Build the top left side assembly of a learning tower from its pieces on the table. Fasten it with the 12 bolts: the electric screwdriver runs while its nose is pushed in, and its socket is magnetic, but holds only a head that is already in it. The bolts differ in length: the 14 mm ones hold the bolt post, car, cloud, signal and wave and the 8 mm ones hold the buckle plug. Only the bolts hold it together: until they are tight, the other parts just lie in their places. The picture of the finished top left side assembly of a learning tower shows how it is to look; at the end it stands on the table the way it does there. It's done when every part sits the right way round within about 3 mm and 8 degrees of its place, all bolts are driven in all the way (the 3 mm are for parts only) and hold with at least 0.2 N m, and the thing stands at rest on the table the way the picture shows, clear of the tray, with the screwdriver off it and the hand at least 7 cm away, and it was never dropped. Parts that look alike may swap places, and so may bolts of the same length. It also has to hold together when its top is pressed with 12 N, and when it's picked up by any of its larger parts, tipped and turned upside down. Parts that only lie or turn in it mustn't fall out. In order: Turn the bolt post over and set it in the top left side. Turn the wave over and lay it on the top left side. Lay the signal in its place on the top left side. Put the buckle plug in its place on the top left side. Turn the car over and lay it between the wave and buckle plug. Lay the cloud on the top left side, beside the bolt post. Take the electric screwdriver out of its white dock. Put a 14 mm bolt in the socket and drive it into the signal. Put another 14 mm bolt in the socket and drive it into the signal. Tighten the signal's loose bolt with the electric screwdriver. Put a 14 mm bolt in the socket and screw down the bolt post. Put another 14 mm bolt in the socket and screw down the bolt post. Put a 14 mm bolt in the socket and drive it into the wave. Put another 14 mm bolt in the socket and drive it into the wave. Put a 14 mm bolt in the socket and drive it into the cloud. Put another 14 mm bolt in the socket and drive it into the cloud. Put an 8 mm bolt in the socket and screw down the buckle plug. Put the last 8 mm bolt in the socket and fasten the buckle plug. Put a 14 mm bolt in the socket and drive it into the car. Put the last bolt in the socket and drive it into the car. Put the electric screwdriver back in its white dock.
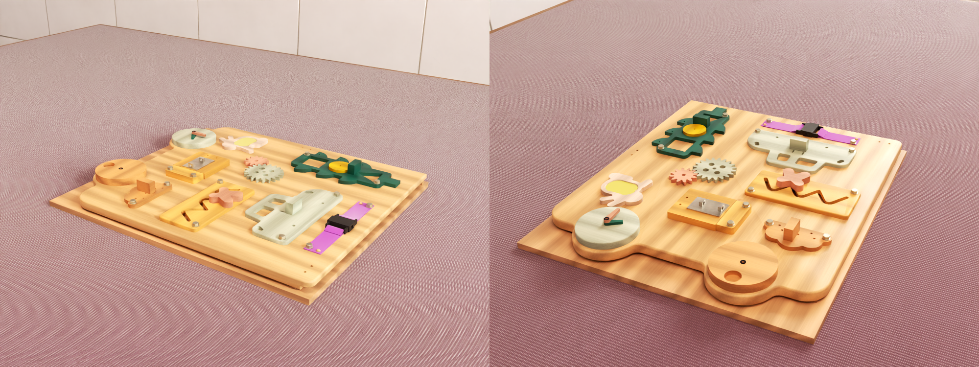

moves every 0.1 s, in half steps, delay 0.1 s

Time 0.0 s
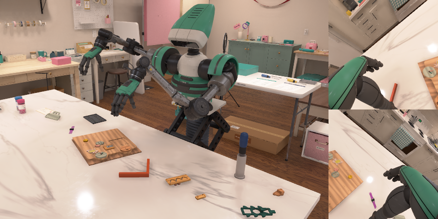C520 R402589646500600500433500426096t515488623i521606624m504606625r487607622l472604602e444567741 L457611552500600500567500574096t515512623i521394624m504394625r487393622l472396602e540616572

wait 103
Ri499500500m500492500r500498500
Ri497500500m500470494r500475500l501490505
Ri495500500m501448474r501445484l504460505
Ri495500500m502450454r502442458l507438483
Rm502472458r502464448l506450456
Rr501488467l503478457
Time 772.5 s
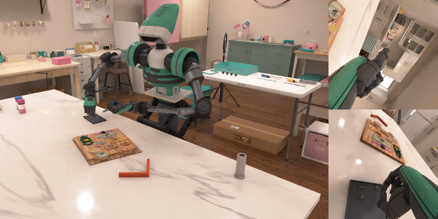C520 R388673684504599484523484404000t518539606i520552608m507544566r490542558l478541553e393598790 L431612601434426486544447572000t566405579i522463574m505464573r489471566l472461571e554635627

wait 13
Rt501503498
hold
Ri500497499
hold
hold
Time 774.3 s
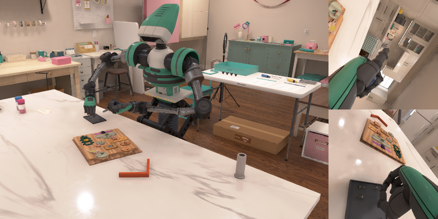C520 R388673684504599484523484404000t518539606i519552608m507545566r490542558l478541553e394598790 L431612601434426486544447572000t566405579i522463574m505464573r489471566l472461571e554635627

Rt500503498
hold
R502498499
R502496495498504496500
R505494488497510490500
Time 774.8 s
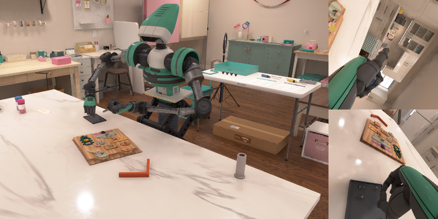C520 R388673684504599484523484404000t518539606i519551608m507545566r490542558l478541553e393598790 L431612601434426486544447572000t566405579i522463574m505464574r489471566l472461571e554635627

R505494479496516484500
R507490474495520480500
R510488471494524479500
R511488468495526476500
R511488468495526476500
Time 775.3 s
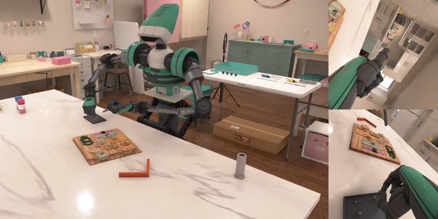C520 R390671678516596479505478402000t518539606i519551608m507545566r490542558l478541553e393601788 L431612601434426486544447572000t566405579i522463574m505464573r489471566l472461571e554635627

R511488468493524477500
R511488468493524477500
R512490470494526474500
R512490470494526474500
R511488468493526477500
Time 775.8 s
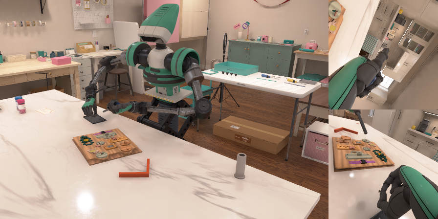C520 R393668668533589469476476406000t518539606i519551608m507545566r490542558l478541553e393606786 L431612601434426486544447572000t566405579i522463574m505464573r489471566l472461571e554635627

R513488467493526477500
R514490469495526476500
R514490469495526476500
R514488469495526476500
R514488469494526474500
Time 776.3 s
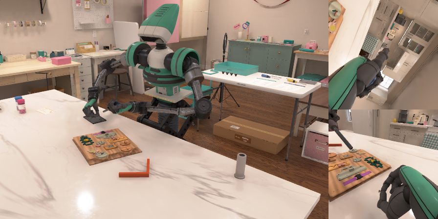C520 R397665659543579456450480416000t518539606i519551608m507545566r490542558l478541553e394612783 L431612601434426486544447572000t566405579i522463574m505464573r489471566l472461571e554635627

R512490470492524475500
R511490472494524479500
R510492475496522482500
R507494483497516486500
R505496491497508490500
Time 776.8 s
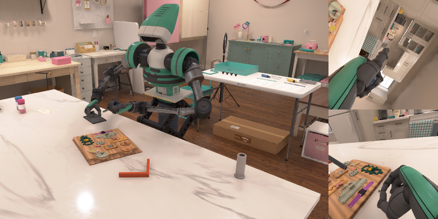C520 R401661650547565441428490431000t518539606i519551608m507545566r490542558l478541553e402627780 L431612601434426486544447572000t566405579i522463574m505464573r489471566l472461571e554635627

R502498495498504496500
hold
hold
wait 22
L499500503
L497502508503496496500
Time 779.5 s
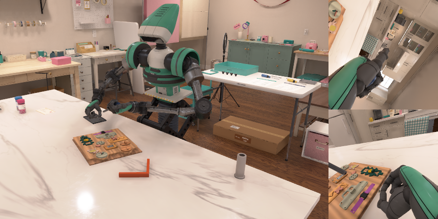C520 R401661649547564439426492433000t518539606i519551608m507545566r490542558l478541553e403628780 L431612601434426486544447572000t566405579i522463574m505464573r489471566l472461571e554635627

L493506517503490492500
R501498502 L486510529502482486500
L478516542503476479500
L471520550503474474500
L469522551504476476500i500499494
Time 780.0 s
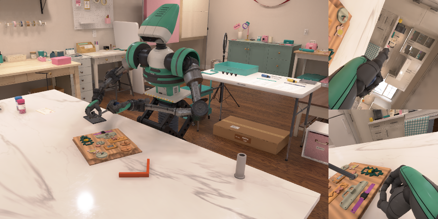C520 R401661649547564439426492433000t518539606i519551608m507545566r490542558l478541553e403628780 L428615606429433476529442576000t566405579i522463574m505464574r489471566l472461571e549639630

L471518541503480483500
L478516531503486487500
L486512521
L492508511
hold
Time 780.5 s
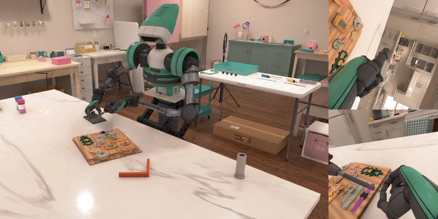C520 R401661649547564439426492433000t518539606i519551608m507545566r490542558l478541553e403628780 L421621616425445464508438578000t566405579i522463574m505464573r489471566l472461571e537646638

L498498501
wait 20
R502498499
R503496496
R502494495
R503496496
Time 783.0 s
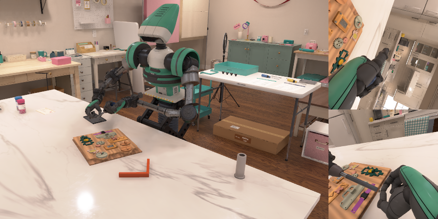C520 R402661649547564439426492433000t518539606i519551608m507545566r490542558l478541553e403629779 L420621616425444464509438578000t566405579i522463574m505464573r489471566l472461571e536647638

Re495496498
R502498499 Le499496494
R501496497
hold
hold
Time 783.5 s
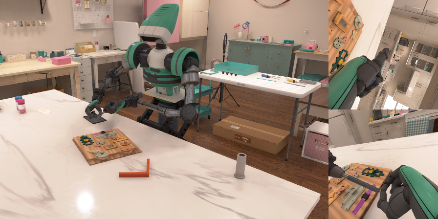C520 R402660648547564439426491433000t518539606i519551608m507545566r490542558l478541553e403628779 L420621616425444464509438578000t566405579i522463574m505464573r489471566l472461571e536646637

R502498499
hold
R500498500
hold
R501498502
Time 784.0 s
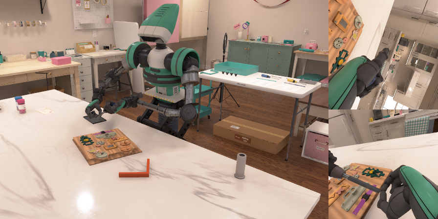C520 R402660648547564439426492433000t518539606i519551608m507545566r490542558l478541553e403628778 L420621616425444464509438578000t566405579i522463574m505464573r489471566l472461571e536646637

hold
R503500501
hold
R502498499
hold
hold
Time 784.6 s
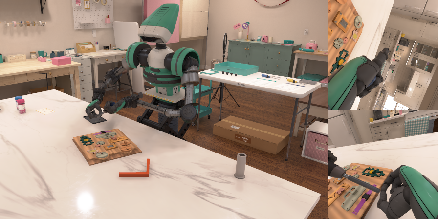C520 R402660648547564439426492433000t518539606i519551608m507545566r490542558l478541553e403629779 L420621616425444464509438578000t566405579i522463574m505464573r489471566l472461571e536646637

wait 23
R500500500t500502499i500499499
Rt500499500i500501500
hold
Rt500498500i500502500
Rt500496500i499505500m500500501r500500501l500500501
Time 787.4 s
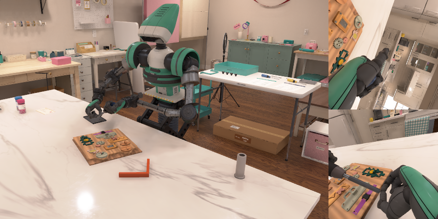C520 R402660648547564439426491433000t517538606i519552608m507545566r490542558l478541553e403629778 L420621616425444464509438578000t566405579i522463574m505464573r489471566l472461571e536646637

Rt500497500i499506500m500499505r500498503l500499504
Rt500500501r500497504
Rt500501501m499501504l500500503
Rt500499500i500502500m499500502r500500502l500500502
Rt500498500m500500502r500500502
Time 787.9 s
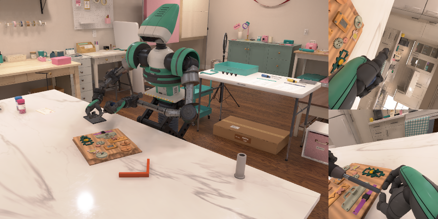C520 R402660648547564439426492433000t517536607i518558608m507544570r490539562l478540557e403629778 L420621616425444464509438578000t566405579i522463574m505464573r489471566l472461571e536646637

Rm500500502l500500501
Rm500500502r500500502l501500501
Rr500501502l501499502 L504496498
Rm500500501l501500501 L506492495
Rm500500501l500500501 L511486490498500496500
L518478487495498494500
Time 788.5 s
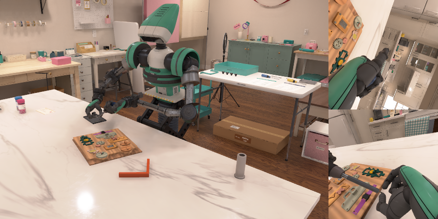C520 R402660648547564439426492433003t517534607i518560608m506544573r490540566l479539559e403629778 L421621616425444464509438578000t566405579i522463574m505464573r489471566l472461571e537646637

R497502508 L523470488488498486500
R490506521 L525464492481498476500
R486508527500496504500 L525462497474496470500
R487508529500492509500 L521466501470494466500e518474469
R500504509503484519500 L517474503469494464500
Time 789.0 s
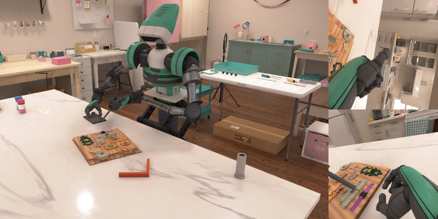C520 R400661651547564440427491432003t517534607i518560608m506544574r490540566l479540560e402625781 L427614613417453470497449586000t566405579i522463574m505464573r489471566l472461571e542642632

R520496477503476530500 L513482503469494464500
R538490450503470537500 L511490504469496464500
R547488437503466541500 L509496505469496464500
R549486431503464546500 L508502507470494466500
R549484431503464546500 L506512508472496467500r499497494e505484484
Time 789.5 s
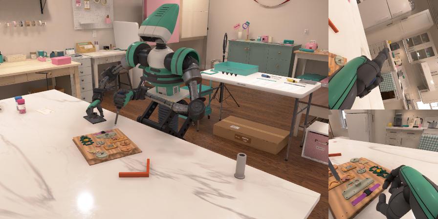C520 R407661645540578451449474418003t517534607i518560608m506544574r490540566l479540560e397625773 L430611615406477476481481596000t566405579i522463574m505464573r489471566l472461571e546636625

R550484430504464545500 L505522506478496473500
R550484430504464545500 L504532503487498482500
R549484433502464544500 L502534499494500492500
R548486438502466539500 L502528499498500496500
R540488451503474532500 L501516502499500498500
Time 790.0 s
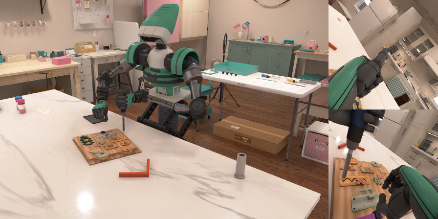C520 R421658625516592464498464407003t517534607i518560608m506544574r490540566l479540560e394627745 L431619616403492476476502597000t566405579i522463574m505464573r489471566l472461571e548634624

R528490466500482522500
R515494481499490512500
R506498495500496504500
hold
hold
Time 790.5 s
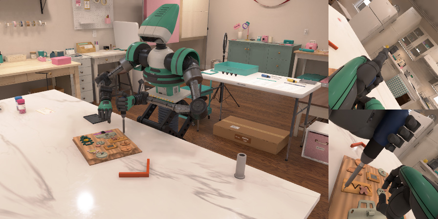C520 R426656618506594466515465407003t517534607i518560608m506544574r490540566l479540560e394626738 L431620616403492476476503597000t566405579i522463574m505464573r489471566l472461571e548634624

hold
hold
hold
hold
hold
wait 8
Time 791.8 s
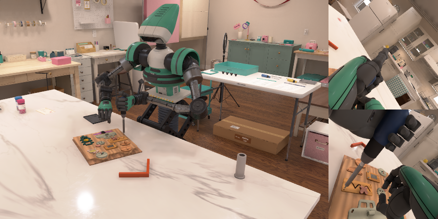C520 R426656618506594466515465407003t517534607i518560608m506544574r490540566l479540560e394626738 L431620616403492476476503597000t566405579i522463574m505464573r489471566l472461571e549634624

hold
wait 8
L500504500
L499508498
L499508498
L500504500
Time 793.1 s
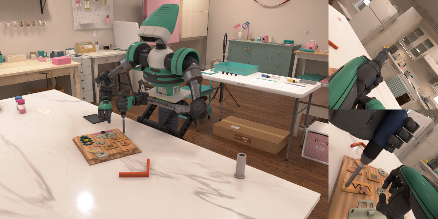C520 R426656618506594466515465407003t517534607i518560608m506544574r490540566l479540560e394626738 L431621616403492476476503597000t566405579i522463574m505464573r489471566l472461571e549635625

L500502500
hold
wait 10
L501498502
L501500502
hold
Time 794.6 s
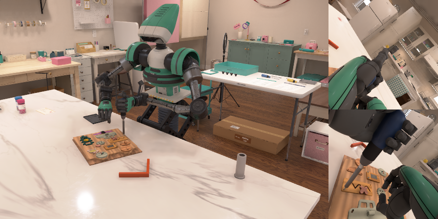C520 R426656618506594466515465407003t517534607i518560608m506544574r490540566l479540560e394626738 L430622616403492476476503597000t566405579i522463574m505464573r489471566l472461571e549635625

L501502502
hold
L500502500
L500500500
hold
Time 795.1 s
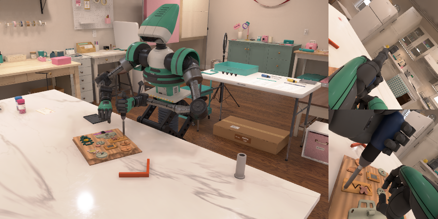C520 R426656618506594466515465407003t517534607i518560608m506544574r490540566l479540560e394626738 L430623616403492476476503597000t566405579i522463574m505464573r489471566l472461571e549635625

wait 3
L500500500
L500502500
L501506502
L501508502
L500508500
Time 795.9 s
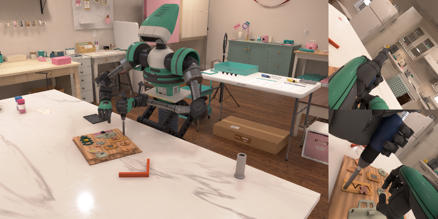C520 R426656618506594466515465407003t517534607i518560608m506544574r490540566l479540560e394626738 L431624616403492476476503597000t566405579i522463574m505464573r489471566l472461571e549635625

L500506500
hold
hold
L500504500
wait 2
L500506500
L500508500
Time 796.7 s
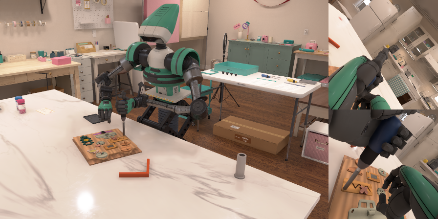C520 R426656618506594466515465407003t517534607i518560608m506544574r490540566l479540560e394626738 L430625616403493476476503597000t566405579i522463574m505464573r489471566l472461571e549635625

L500510500
L500510500
L500510500
L497510499
hold
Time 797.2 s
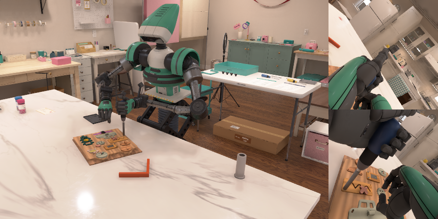C520 R426656618506594466515465407003t517534607i518560608m506544574r490540566l479540560e394626738 L430626616403493476476503597000t566405579i522463574m505464573r489471566l472461571e549635626

L500510500500500500500
L500510500
hold
hold
hold
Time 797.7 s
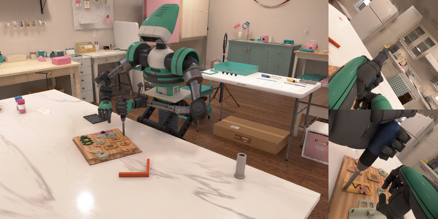C520 R426656619506594466515465407003t517534607i518560608m506544574r490540566l479540560e394626738 L430626616403494476476503597000t566405579i522463574m505464573r489471566l472461571e549636626

hold
Le512532543
L500510500
hold
hold
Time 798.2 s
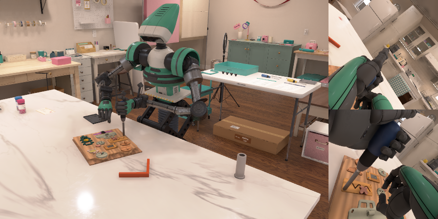C520 R426656619506594466515465407003t517534607i518560608m506544574r490540566l479540560e394625738 L430626616403494477476503597000t566405579i522463574m505464573r489471566l472461571e550639631

L501510497
hold
L502512499
hold
hold
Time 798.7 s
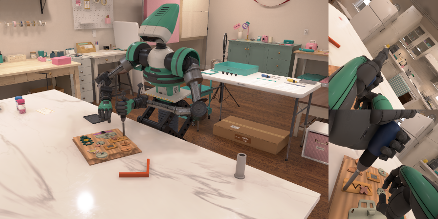C520 R426656619506594466515465407003t517534607i518560608m506544574r490540566l479540560e394625738 L430626616403494476476503597000t566405579i522463574m505464573r489471566l472461571e550640631

R499500498
hold
hold
hold
hold
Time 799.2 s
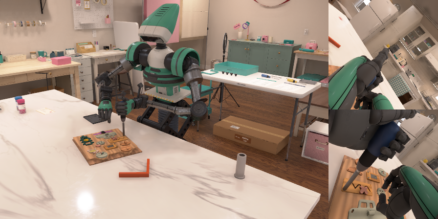C520 R426656618506594466515465407003t517534607i518560608m506544574r490540566l479540560e394625738 L430626616403494476476503597000t566405579i522463574m505464573r489471566l472461571e550640631

hold
hold
hold
L502512499
hold
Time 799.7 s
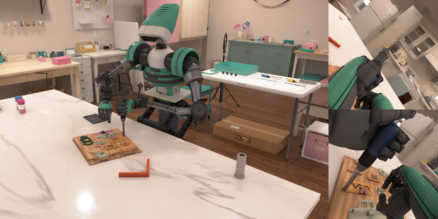C520 R426656618506594466515465407003t517534607i518560608m506544574r490540566l479540560e394625738 L430627616403494476476503597000t566405579i522463574m505464573r489471566l472461571e550640631

hold
hold
hold
hold
hold
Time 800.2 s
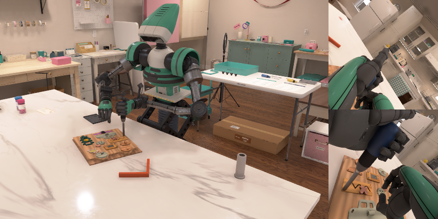C520 R426656618506594466515465407003t517534607i518560608m506544574r490540566l479540560e394625738 L430627616403494476476503597000t566405579i522463574m505464573r489471566l472461571e550640631

hold
hold
hold
L500512500
hold
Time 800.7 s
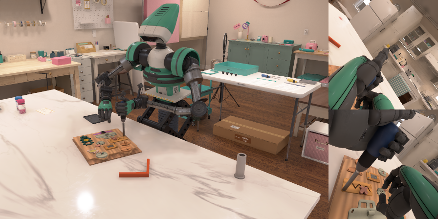C520 R426656618506594466515465407003t517534607i518560608m506544574r490540566l479540560e394625738 L430627616403494476476503597000t566405579i522463574m505464573r489471566l472461571e550640631

hold
hold
hold
hold
hold
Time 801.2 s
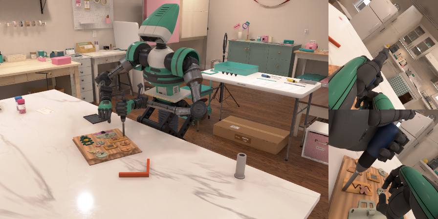C520 R426656618506594466515465407003t517534607i518560608m506544574r490540566l479540560e394625738 L430627616403494477476503597000t566405579i522463574m505464573r489471566l472461571e550640631

hold
L501512497
hold
hold
hold
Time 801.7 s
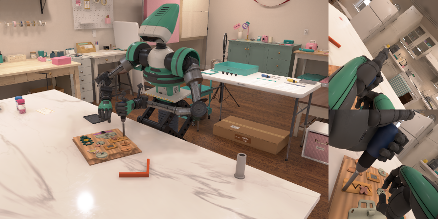C520 R426656619506594466515465407003t517534607i518560608m506544574r490540566l479540560e394625738 L430627616403494476476503597000t566405579i522463574m505464574r489471566l472461571e550640631

Ll500500497
hold
hold
hold
hold
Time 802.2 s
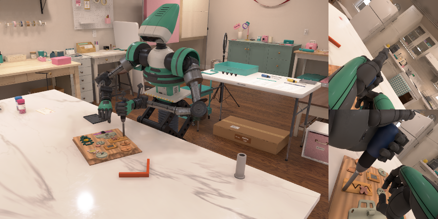C520 R426656618506594466515465407003t517534607i518560608m506544574r490540566l479540560e394625738 L430627616403494477476503597000t566405579i522463574m505464574r489471566l472461571e550640631

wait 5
L502510499
L504508498501496502500
L503504496501494502500
L503496496499494503500
L504490498499494503500
L502488499
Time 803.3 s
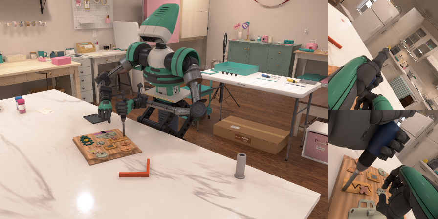C520 R426656618506594466515465407003t517534607i518560608m506544574r490540566l479540560e394625738 L430626615404494473473503596000t566405579i522463574m505464573r489471566l472461571e549640632

L500484500500498500500
L500486500500498500500
hold
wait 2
L500498500
L501488502
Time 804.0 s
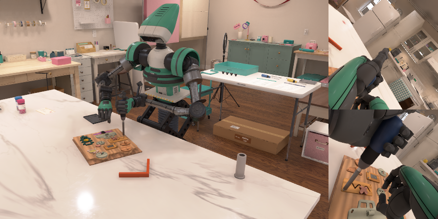C520 R426656618506594466515465407003t517534607i518560608m506544574r490540566l479540560e394625738 L430624615405493471471503596000t565405579i522463574m505464573r489471566l472461571e548641632

L501476502
L501470502
L500472500
L500482500
L500492500
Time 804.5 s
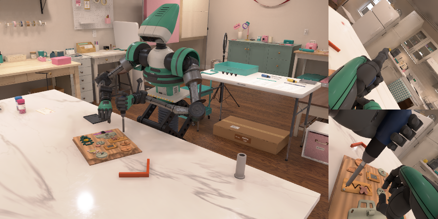C520 R426656618506594466515465407003t517534607i518560608m506544574r490540566l479540560e394625738 L430619615405493471471503596000t565405579i522463574m505464573r489471566l472461571e547641631

hold
hold
hold
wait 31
R496502511500496500500 L504494500502502504500
R491504527501490502500 L511488499504504509500
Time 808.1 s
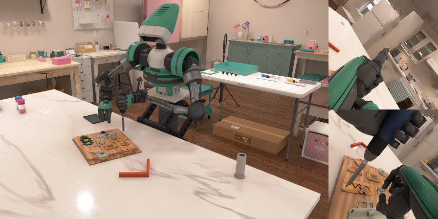C520 R426656618507594466515465407003t517534607i518560608m506544574r490540566l479540560e394625738 L430618615405492471471502596000t565405579i522463574m505464573r489471566l472461571e547641631

R480510550504480503500 L517482498509506518500e519490493
R471516572506470504500 L521476498512510528500
R462520586506466504500 L524476495514512533500
R460522591506462504500 L525478492518514536500
R460522591506460504500 L523482488518516536500
